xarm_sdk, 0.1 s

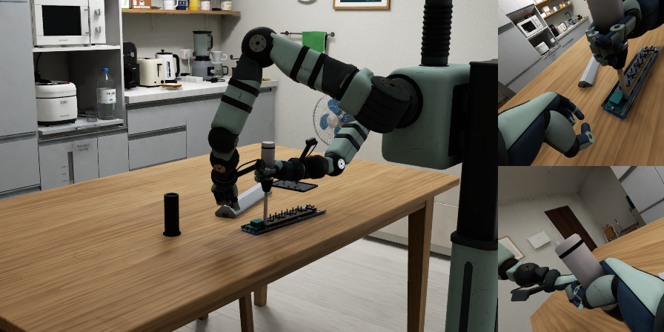R 425 186 934, -31 95 -2, 95 32 4, 0, tips 13 40 100, 18 43 103, 4 30 98, -10 38 100. L 459 256 840, -13 -28 -95, -91 42 0, 2, tips 14 -28 91, 15 -50 92, 6 -37 62, -9 -34 55. Base. Camera -593 1447 1326, 63 -75 -23, -76 -65 1
right.set_servo_cartesian([424.9, 186.3, 933.9, 114.0, -87.6, 174.4])
right.set_gripper_position(0)
right.move_thumb(13.0, 39.8, 100.5)
right.move_index(17.9, 43.1, 103.0)
right.move_middle(4.2, 30.2, 97.9)
right.move_ring(-9.6, 37.9, 99.6)
left.set_servo_cartesian([459.4, 255.9, 840.4, 179.9, -18.2, -115.0])
left.set_gripper_position(25)
left.move_thumb(14.5, -28.4, 90.9)
left.move_index(15.0, -50.2, 91.9)
left.move_middle(5.6, -36.7, 62.4)
left.move_ring(-8.6, -33.7, 55.0)
base.move(0.0, 0.0, 0.0)

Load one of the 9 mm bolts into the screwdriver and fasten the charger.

right.set_servo_cartesian([424.6, 186.7, 931.5, 116.8, -87.7, 171.5])
right.move_thumb(22.0, 63.8, 86.5)
right.move_index(15.8, 20.1, 88.0)
right.move_middle(4.2, 28.0, 95.7)
right.move_ring(-9.5, 36.2, 98.8)
left.set_servo_cartesian([459.5, 256.0, 840.4, 179.9, -18.2, -115.0])
left.set_gripper_position(28)
left.move_thumb(14.5, -28.2, 91.0)
left.move_index(14.6, -50.2, 91.8)
left.move_middle(5.5, -36.7, 62.5)
left.move_ring(-8.6, -33.7, 55.1)
